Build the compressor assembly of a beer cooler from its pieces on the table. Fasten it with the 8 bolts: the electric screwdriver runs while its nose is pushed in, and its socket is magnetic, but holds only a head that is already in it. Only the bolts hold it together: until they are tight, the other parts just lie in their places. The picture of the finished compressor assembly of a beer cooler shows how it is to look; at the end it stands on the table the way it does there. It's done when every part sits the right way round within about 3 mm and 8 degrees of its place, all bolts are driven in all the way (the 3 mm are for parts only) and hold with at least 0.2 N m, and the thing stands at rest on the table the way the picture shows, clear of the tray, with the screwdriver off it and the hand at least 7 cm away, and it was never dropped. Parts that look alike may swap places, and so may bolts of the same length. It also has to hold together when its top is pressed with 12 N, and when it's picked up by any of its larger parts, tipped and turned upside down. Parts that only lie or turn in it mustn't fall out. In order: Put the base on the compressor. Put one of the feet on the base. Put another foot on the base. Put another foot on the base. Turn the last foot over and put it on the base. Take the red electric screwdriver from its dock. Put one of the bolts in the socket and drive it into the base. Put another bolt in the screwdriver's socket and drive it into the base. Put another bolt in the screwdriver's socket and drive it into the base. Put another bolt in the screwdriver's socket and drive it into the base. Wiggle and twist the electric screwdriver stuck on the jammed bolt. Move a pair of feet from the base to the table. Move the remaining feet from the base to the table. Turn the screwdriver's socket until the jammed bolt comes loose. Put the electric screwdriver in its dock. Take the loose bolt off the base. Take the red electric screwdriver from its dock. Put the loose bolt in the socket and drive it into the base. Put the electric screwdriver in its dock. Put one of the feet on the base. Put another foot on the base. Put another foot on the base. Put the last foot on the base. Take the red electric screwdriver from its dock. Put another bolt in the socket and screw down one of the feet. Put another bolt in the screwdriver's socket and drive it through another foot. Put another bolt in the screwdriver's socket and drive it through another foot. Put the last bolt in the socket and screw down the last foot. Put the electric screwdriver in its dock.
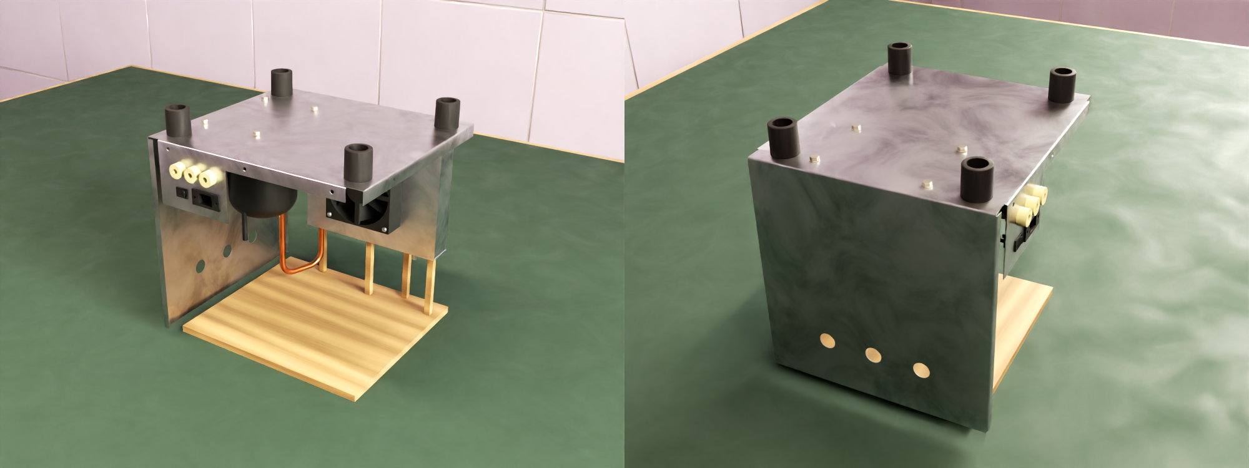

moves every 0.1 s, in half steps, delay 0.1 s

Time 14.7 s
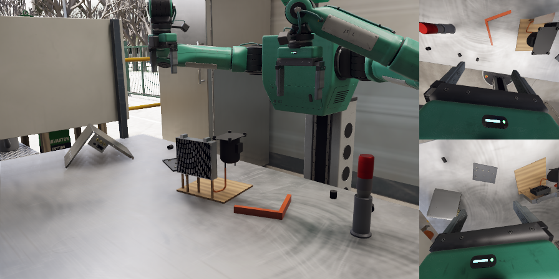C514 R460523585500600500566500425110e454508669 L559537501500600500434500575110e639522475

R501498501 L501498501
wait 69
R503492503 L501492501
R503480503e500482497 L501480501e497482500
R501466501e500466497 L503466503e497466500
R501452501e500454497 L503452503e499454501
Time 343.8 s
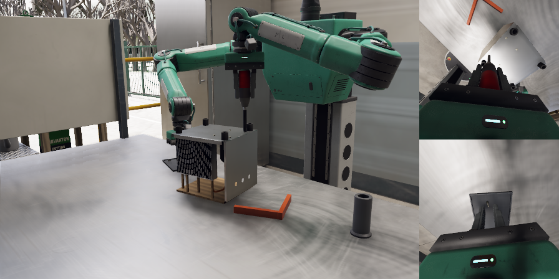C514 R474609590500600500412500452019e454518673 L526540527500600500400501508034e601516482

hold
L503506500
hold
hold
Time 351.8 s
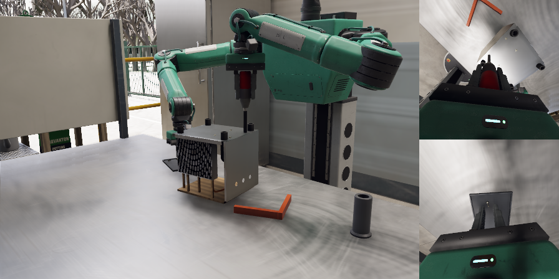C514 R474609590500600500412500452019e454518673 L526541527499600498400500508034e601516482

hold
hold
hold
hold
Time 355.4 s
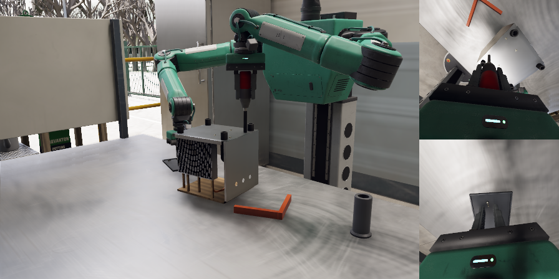C514 R474609590500600500412500452019e454518673 L526541527499600498400499508034e601516482

hold
hold
hold
hold
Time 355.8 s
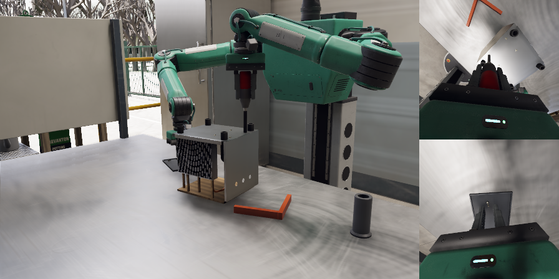C514 R474609590500600500412500452019e454518673 L526541527499600498400499508034e601516482

hold
hold
hold
hold
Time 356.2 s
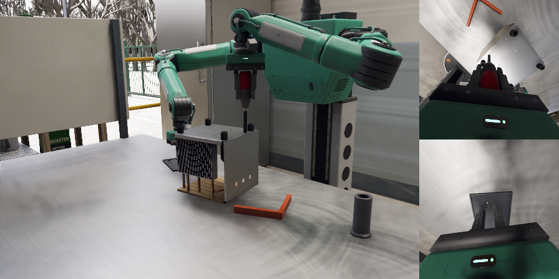C514 R474609590500600500412500452019e454518673 L526541527499600498400499508034e601516482

L499508499
hold
hold
hold
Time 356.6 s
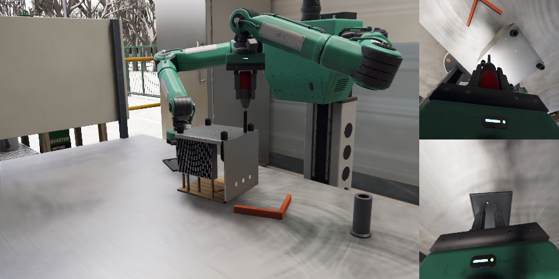C514 R474609590500600500412500452019e454518673 L526541527499600498400499508034e601516482

hold
L499504499
L499502499e503490497
L499500499e504480496
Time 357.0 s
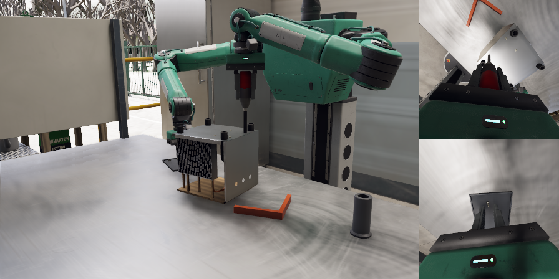C514 R474609590500600500412500452019e454518673 L526540527499600498400499508034e601515482

L499498499e503480497
L500496500e503482497
Re500498494 L500498500e503484497
L500498500
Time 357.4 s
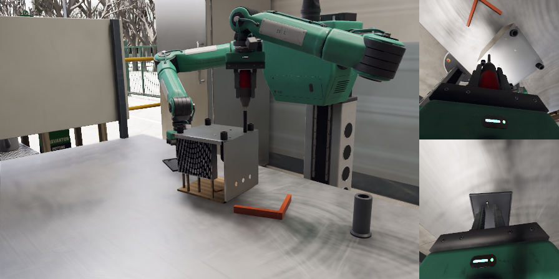C514 R474609590500600500412500452019e454518673 L526539527499600498400499508034e602510481

hold
hold
hold
L500500500
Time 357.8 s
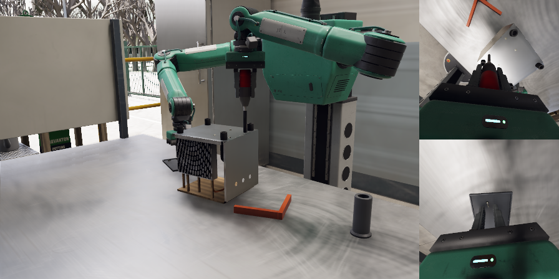C514 R474609590500600500412500452019e454518673 L526539527499600498400499508034e603510481

hold
hold
L500498500e501492499
L500496500e501482499
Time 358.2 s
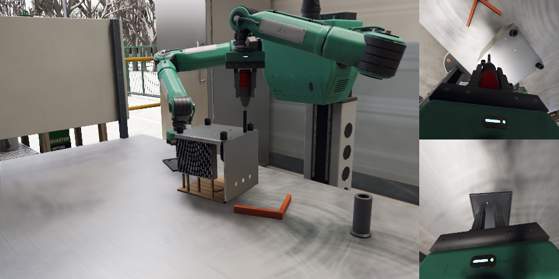C514 R474609590500600500412500452019e454518673 L526539527499600498400499508034e603509481

L499492501e501480499
L500490503e501478499
R501498501e500502497 L501496501500500500500e499502501
L503498503503500500500
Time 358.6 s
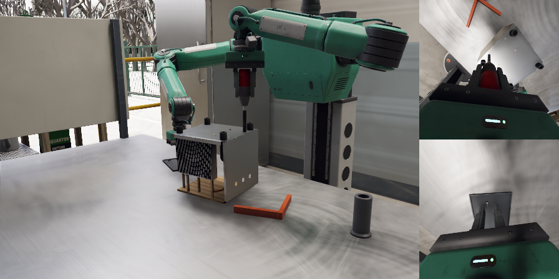C514 R474609590500600500412500452019e454517673 L526539526499600498400499508034e603506481

hold
hold
L500496500503500497500
hold
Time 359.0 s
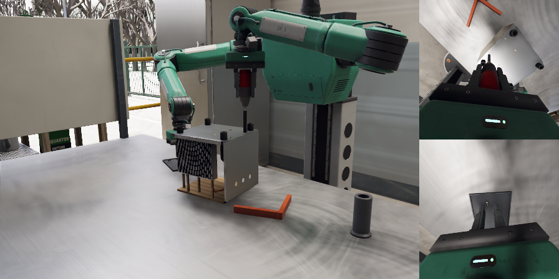C514 R473609590500600500412500452019e454518673 L526539526499600497400499508034e603506481

hold
hold
hold
hold
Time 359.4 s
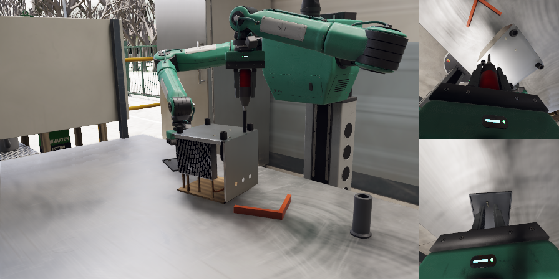C514 R473609590500600500412500452019e454518673 L526539526499600497400499508034e603506481

hold
hold
hold
hold
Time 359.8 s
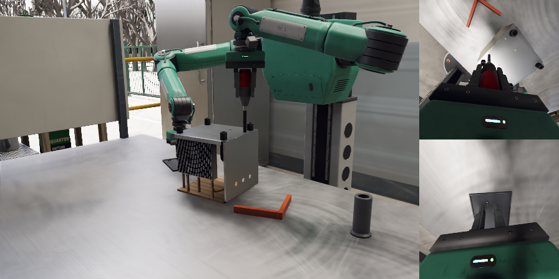C514 R473609590500600500412500452019e454518673 L526539526499600497400499508034e603506481

hold
hold
hold
hold
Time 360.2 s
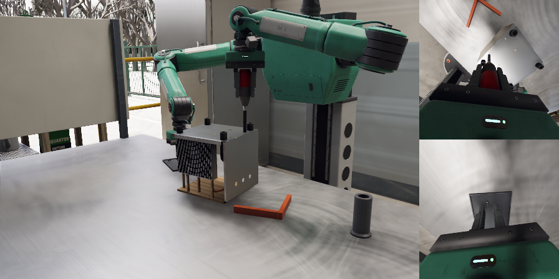C514 R473609590500600500412500452019e454518673 L526539526499600497400499508034e603506481

hold
hold
hold
hold
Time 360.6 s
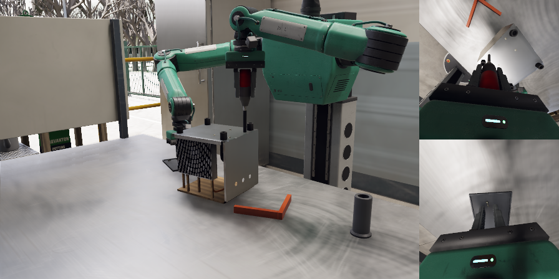C514 R473609590500600500412500452019e454518673 L526539526499600497400499508034e603506481

hold
hold
hold
L501496501
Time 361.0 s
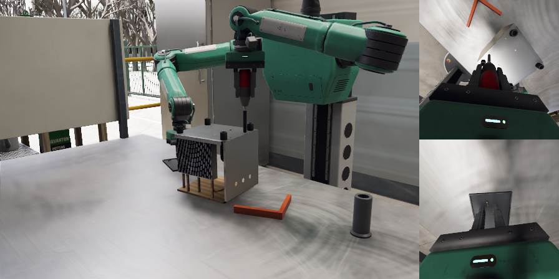C514 R473609590500600500412500452019e454518673 L526539527500600498400500508034e603506481

L501498501
L501496501
hold
L500496500
